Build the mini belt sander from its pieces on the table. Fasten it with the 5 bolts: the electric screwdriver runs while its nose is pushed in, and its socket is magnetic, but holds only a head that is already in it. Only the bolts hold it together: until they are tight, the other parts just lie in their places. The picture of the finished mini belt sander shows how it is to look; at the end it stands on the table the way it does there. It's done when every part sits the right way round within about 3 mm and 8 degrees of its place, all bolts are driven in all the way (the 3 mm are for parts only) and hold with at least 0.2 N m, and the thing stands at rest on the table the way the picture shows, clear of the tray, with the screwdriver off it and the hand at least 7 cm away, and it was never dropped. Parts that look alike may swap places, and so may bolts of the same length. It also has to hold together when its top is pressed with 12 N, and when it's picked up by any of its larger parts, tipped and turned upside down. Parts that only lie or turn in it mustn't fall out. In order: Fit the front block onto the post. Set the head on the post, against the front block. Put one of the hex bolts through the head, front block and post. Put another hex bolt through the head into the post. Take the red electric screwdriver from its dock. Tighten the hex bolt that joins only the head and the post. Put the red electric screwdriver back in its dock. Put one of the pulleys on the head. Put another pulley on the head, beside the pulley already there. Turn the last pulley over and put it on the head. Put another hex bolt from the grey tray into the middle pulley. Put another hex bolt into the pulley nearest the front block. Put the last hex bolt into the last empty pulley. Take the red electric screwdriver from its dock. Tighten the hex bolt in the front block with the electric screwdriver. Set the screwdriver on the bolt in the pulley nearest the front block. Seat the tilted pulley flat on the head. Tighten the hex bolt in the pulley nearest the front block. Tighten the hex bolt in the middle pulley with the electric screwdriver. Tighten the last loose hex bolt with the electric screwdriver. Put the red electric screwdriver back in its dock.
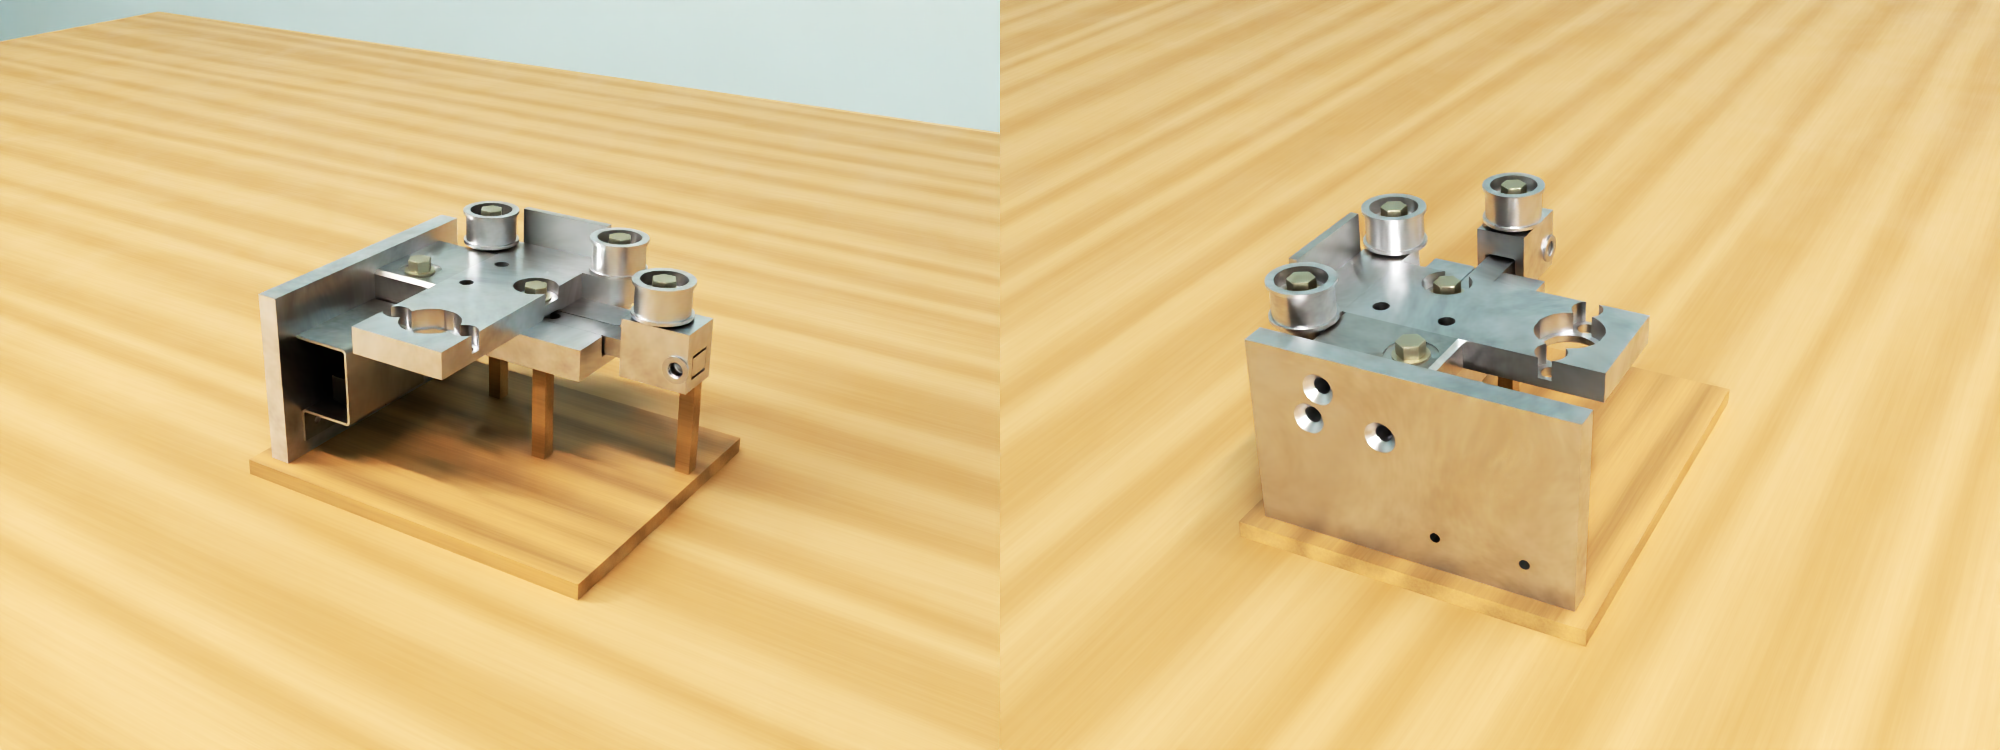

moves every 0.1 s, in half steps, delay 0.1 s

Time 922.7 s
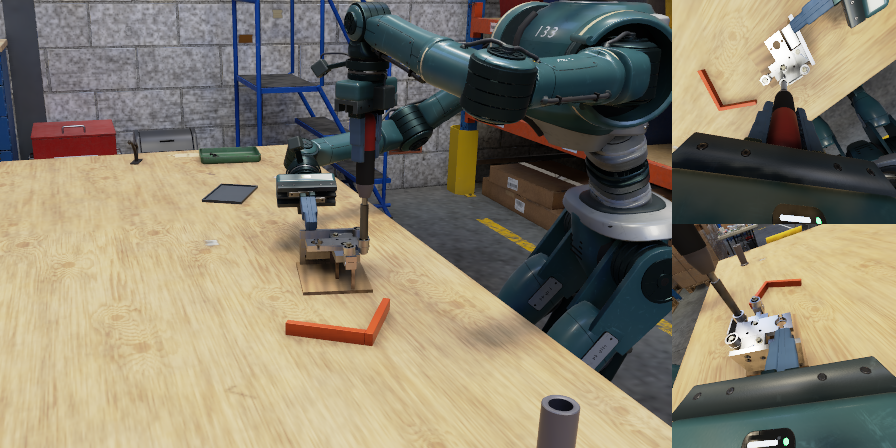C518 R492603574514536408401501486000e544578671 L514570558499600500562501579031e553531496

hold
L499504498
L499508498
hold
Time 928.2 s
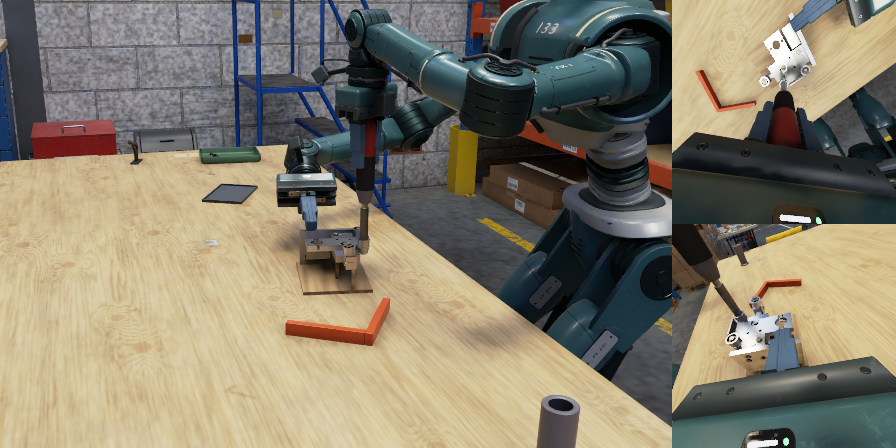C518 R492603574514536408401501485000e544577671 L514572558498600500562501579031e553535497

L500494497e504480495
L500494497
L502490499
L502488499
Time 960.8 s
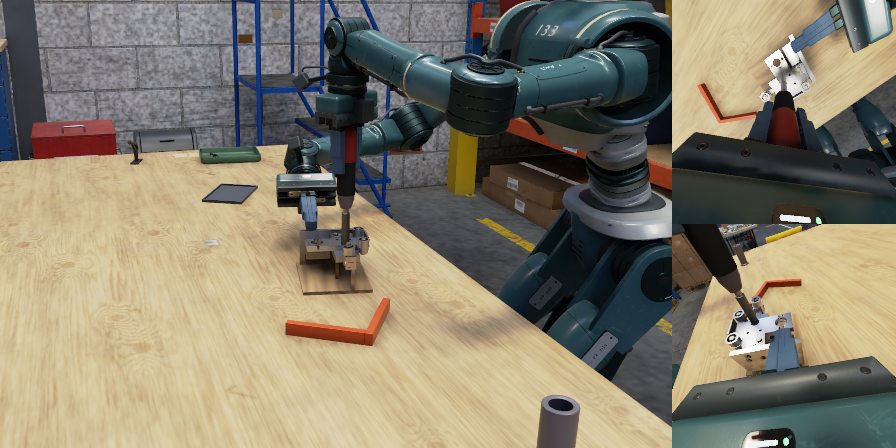C518 R493603574514536408401501486000e544578671 L506576562499600500562501578031e549536502

L500498497
L502494496
L503494498
L503494498
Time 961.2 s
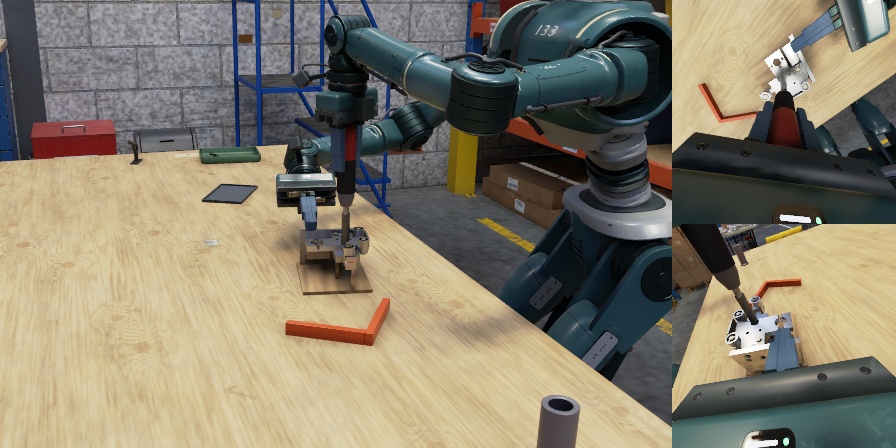C518 R492603574514536408401501486000e544578671 L507575562498600500562501578031e549536502

L502492499
L502490499
L502486499
L502486499
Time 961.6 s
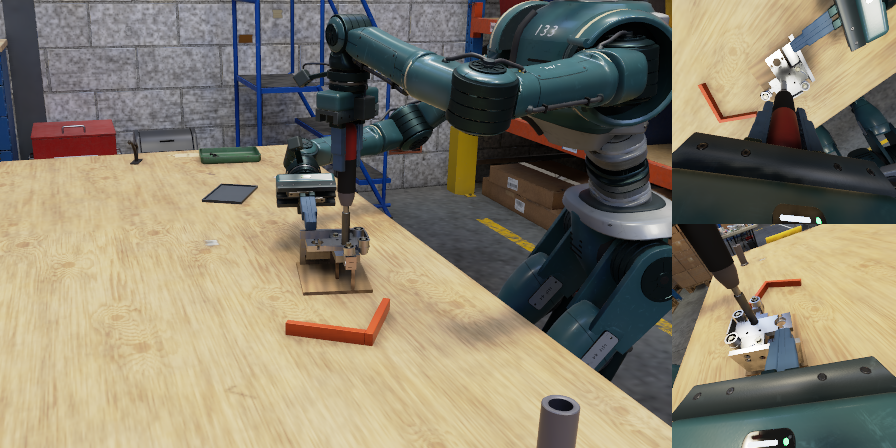C518 R492603574514536408401501485000e544578671 L507574561498600500562501578031e549535501

L500484500e498482501
L500488503
hold
hold
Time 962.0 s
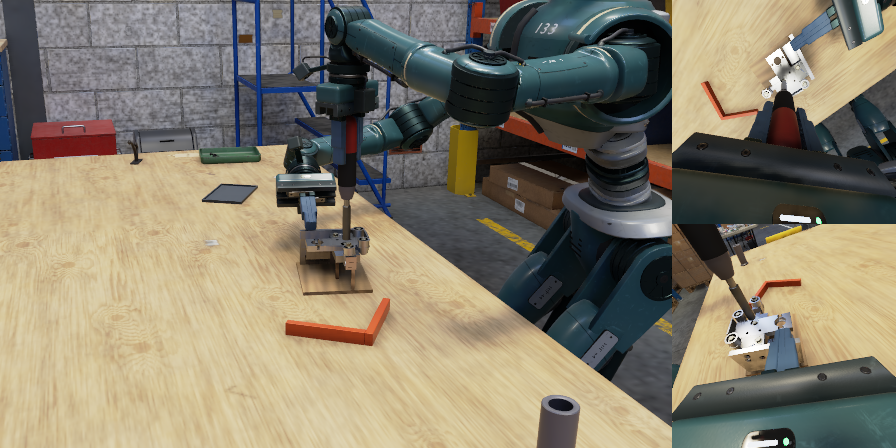C518 R492603574514536408401501485000e544577671 L507571561499600500562501578031e549533502

hold
hold
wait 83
L500490500
L500476500e500480500
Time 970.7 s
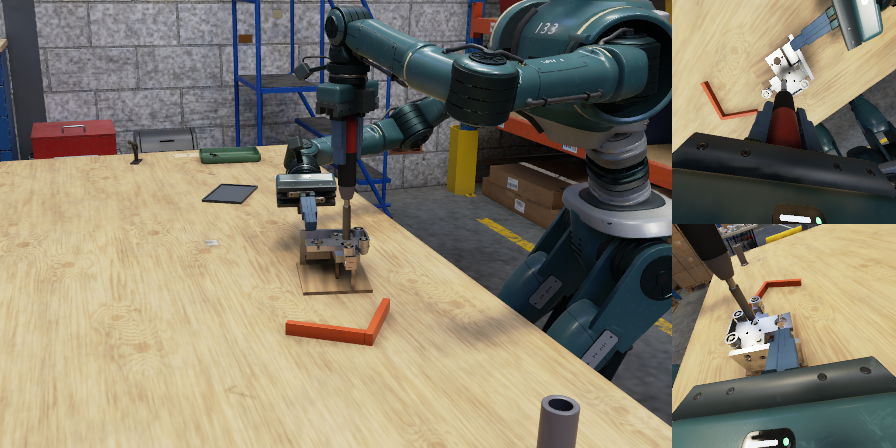C518 R492603574514536408401501485000e544577671 L507571561499600500562501578031e549533502

Re500500500 L502468489e506466491
L503466470
L506476451
L505484439
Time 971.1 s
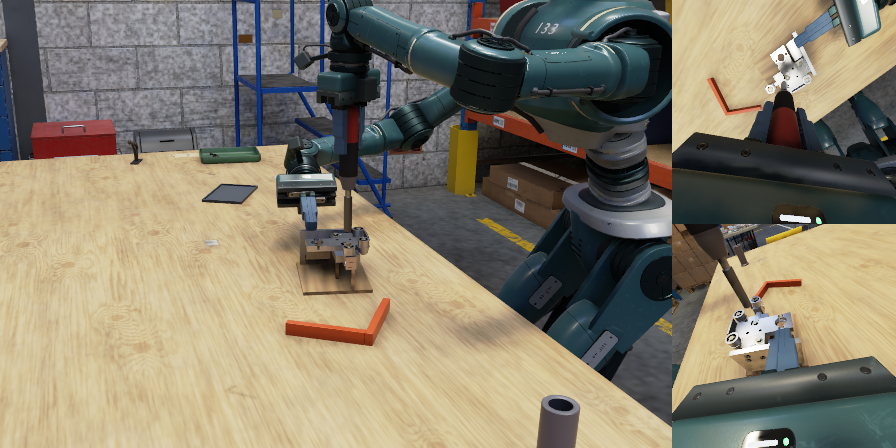C518 R492603574514536408401501486000e544577671 L507565556499600500562501578031e552528498

L507500448
L503510470
L501510492
L500506500
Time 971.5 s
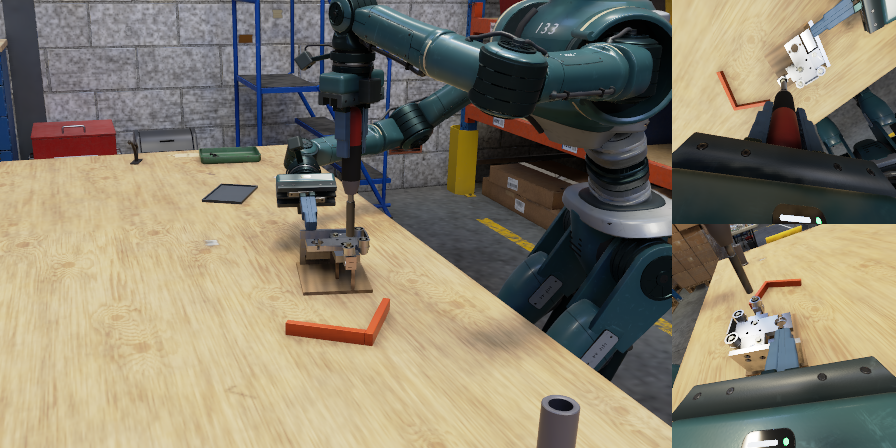C518 R492603574514536408401501485000e544577671 L508566549499600500562501578031e555528494

L500500500
hold
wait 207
L500500500
L500502500
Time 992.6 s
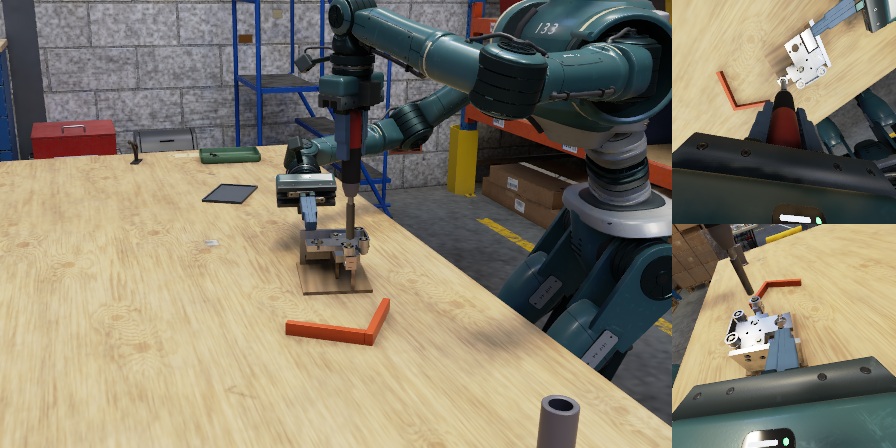C518 R492603574514536408401501485000e544577671 L508567549499600500562501578031e555529493

L499506498
L499510498
L500512500
L500512500e503498498
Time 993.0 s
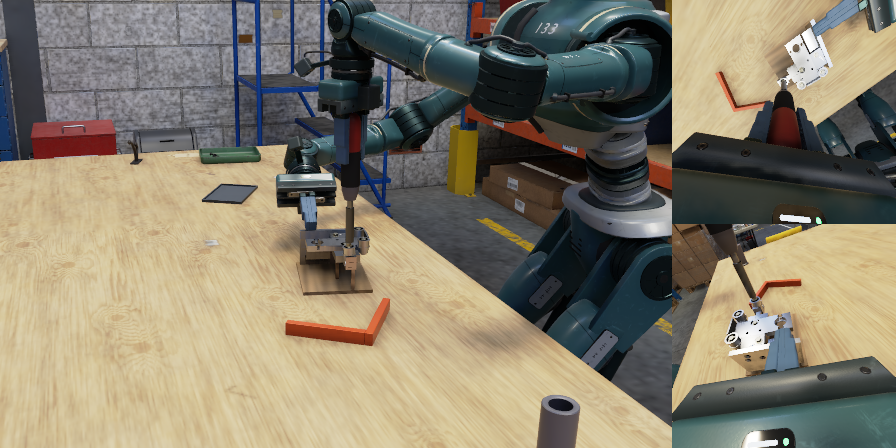C518 R492603574514536408401501485000e544577671 L508569549499600500562501578031e556530493

L500512500
hold
hold
L502504499
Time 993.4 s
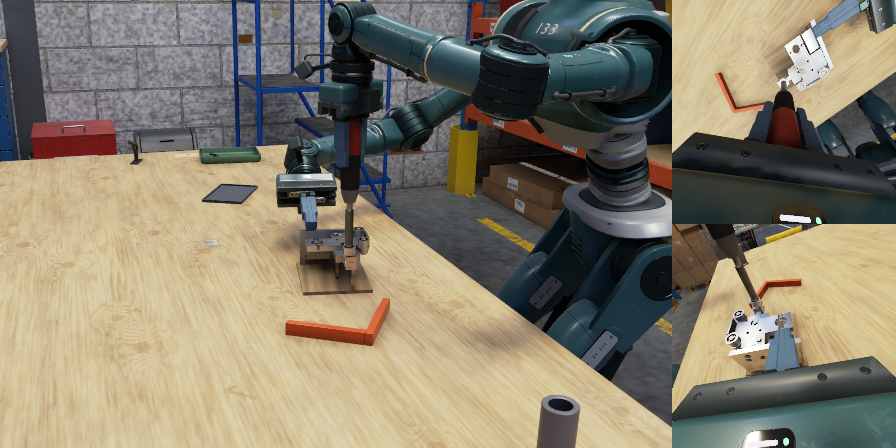C518 R492603574514536408401501485000e544577671 L508570549499600500562501578031e556529493

L502500499
L500500500
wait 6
L500502500
L500506500
L500510500
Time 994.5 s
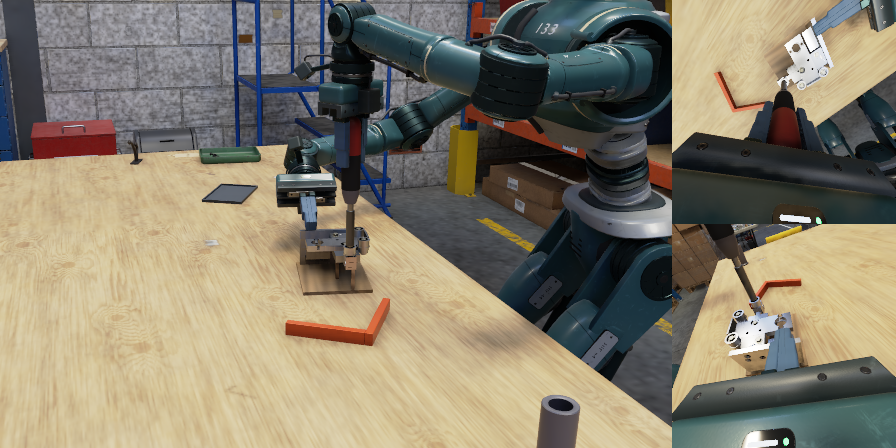C518 R492603574514536408401501486000e544577671 L508570549499600500562501578031e556529493

L500510500
L500510500
L500510500
L500512500
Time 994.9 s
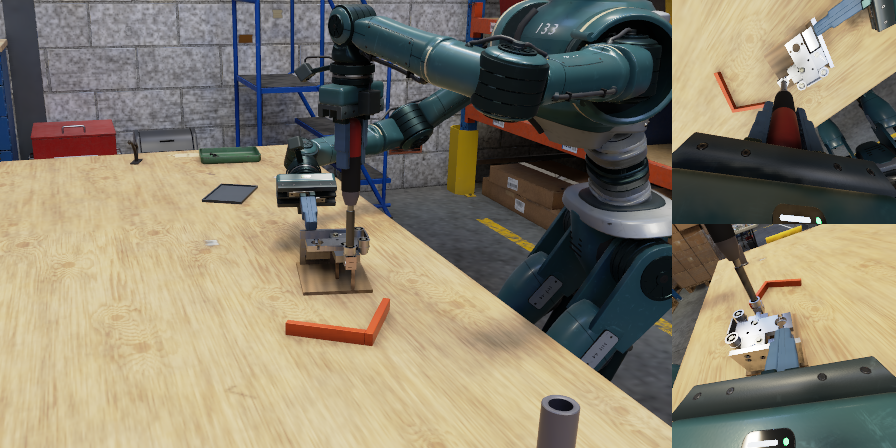C518 R492603574514536408401501486000e544577671 L508570549499600500562501578031e556530493

hold
hold
L500512500
hold
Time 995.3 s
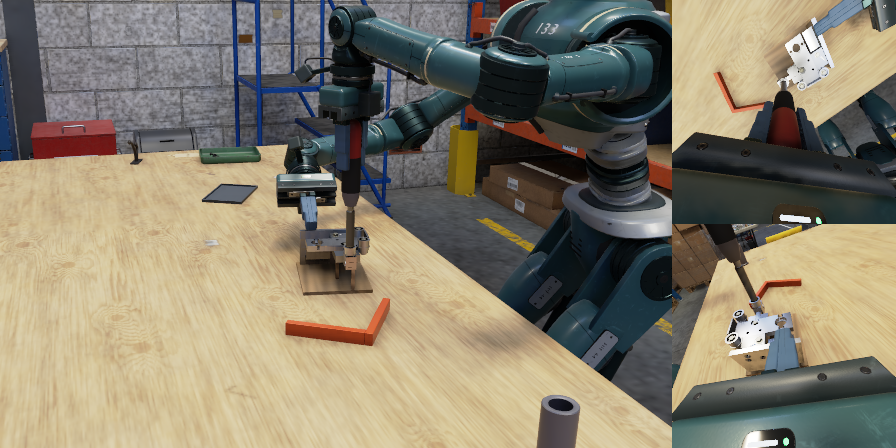C518 R492603574514536408401501485000e544577671 L508571549499600500562501578031e556530493

hold
hold
L500512500
hold
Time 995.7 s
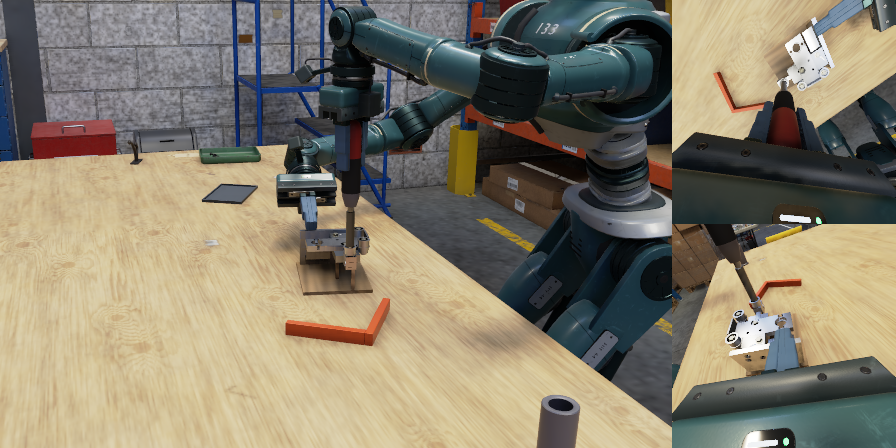C518 R493603574514536408401501485000e544577671 L508571549499600500562501578031e556530493

L500512500
hold
L500512500
hold
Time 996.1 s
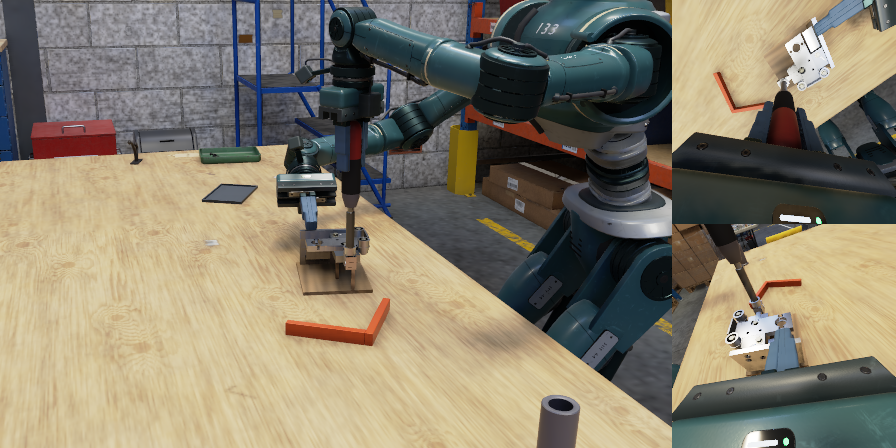C518 R493603574514536408401501485000e544577671 L508571549499600499562501578031e556530493

L500512500
hold
hold
hold
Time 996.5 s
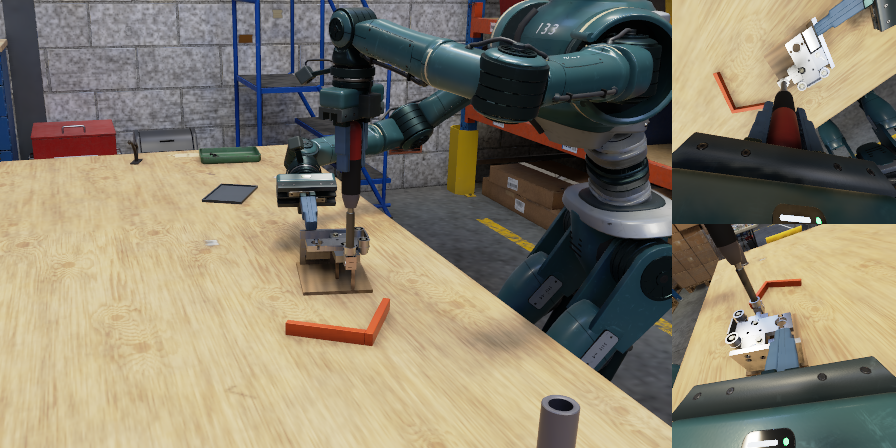C518 R493603574514536408401501485000e544577671 L508571549498600499562501578031e556530493

Le500536503
L500512500
hold
hold
